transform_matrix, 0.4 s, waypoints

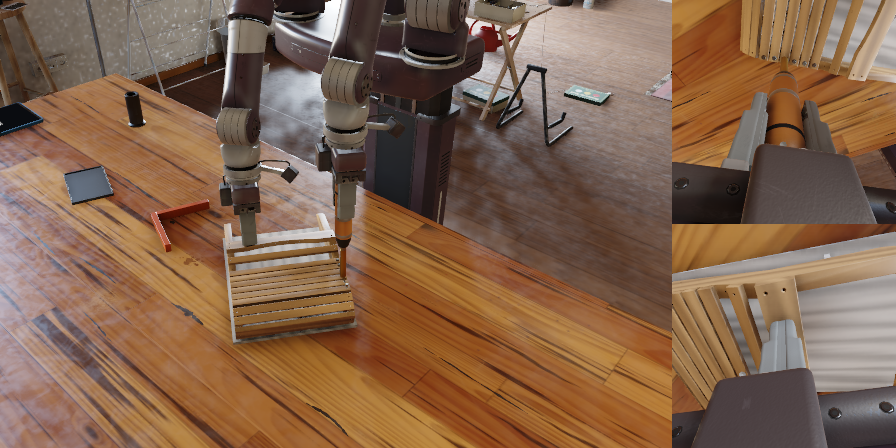R 476 83 93, 9 12 -99, -60 -79 -15, 0. L 419 272 225, 1 -1 -100, -60 -80 0, 30. Base. Camera 1099 860 825, -61 -54 -58, -67 75 0
right matrix: 0.797 -0.597 0.091 0.476 -0.604 -0.788 0.119 0.083 0.001 -0.150 -0.989 0.093; gripper: 0.000
left matrix: 0.800 -0.600 0.005 0.419 -0.600 -0.800 -0.008 0.272 0.009 0.004 -1.000 0.225; gripper: 0.030
base: 0.000 0.000 0.000

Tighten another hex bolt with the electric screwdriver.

right matrix: 0.797 -0.597 0.089 0.475 -0.603 -0.789 0.118 0.082 0.000 -0.148 -0.989 0.090
left matrix: 0.800 -0.601 0.011 0.419 -0.600 -0.800 -0.010 0.272 0.014 0.001 -1.000 0.222; gripper: 0.019
